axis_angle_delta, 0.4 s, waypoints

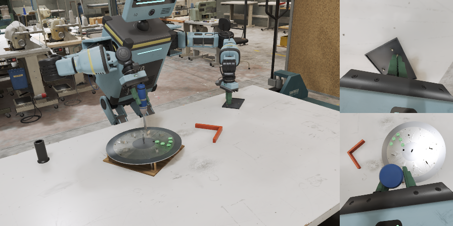R 498 -314 194, 50 0 -87, 0 -100 0, 34. L 516 262 18, 1 0 -100, -95 30 -1, 2. Base. Camera 1489 -1026 645, -69 60 -39, 67 74 -6

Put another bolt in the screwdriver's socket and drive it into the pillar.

right position: 0.0 1.4 5.2; rotation: 0.45 -0.80 0.40 0.1; gripper: 0.0
left position: 0.1 -2.4 3.4; rotation: -0.98 0.06 0.20 7.6; gripper: 0.0
base: 0.0 0.0 0.0
